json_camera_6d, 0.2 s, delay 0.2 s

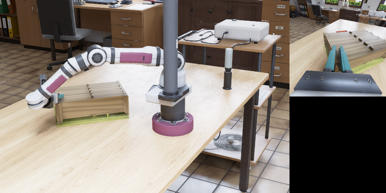R -367 -4 1838, 17 -8 98, 99 4 -16, 13. Camera 1517, -2 -93 -35
{"arm": {"position": [-0.367, -0.004, 1.838], "rotation": [0.023, -0.996, -0.085, 0.986, 0.037, -0.165], "gripper": 0.013}}

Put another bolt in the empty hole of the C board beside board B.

{"arm": {"position": [-0.366, -0.008, 1.837], "rotation": [0.022, -0.996, -0.086, 0.985, 0.036, -0.166], "gripper": 0.013}}
